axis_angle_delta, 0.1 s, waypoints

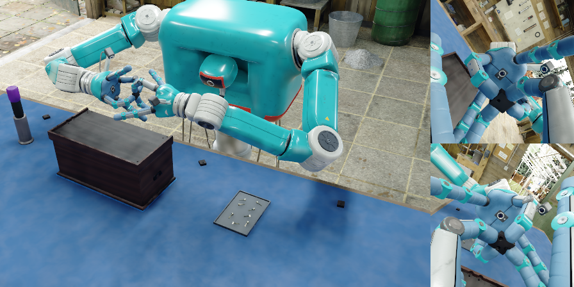R 450 -70 289, 0 100 0, 96 0 -26, 16, tips 0 -16 111, 84 0 118, 0 14 110, -85 0 118. L 449 -82 289, 3 -100 1, 27 2 96, 13, tips 0 14 110, 85 0 117, 0 -13 110, -88 0 115. Base. Camera 1286 546 837, -75 -36 -56, -43 90 0

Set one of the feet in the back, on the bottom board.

right position: 0.0 0.0 0.0; gripper: 0.2; thumb: 0.0 0.0 0.0; index: 0.1 0.0 -0.1; middle: 0.0 -0.1 -0.1; ring: 0.0 0.0 0.0
left position: 0.0 0.1 0.0; gripper: 0.0; thumb: 0.0 -0.7 -0.5; index: -0.5 0.0 0.3; middle: 0.0 1.2 -0.8; ring: 0.7 0.0 0.4
base: 0.0 0.0 0.0
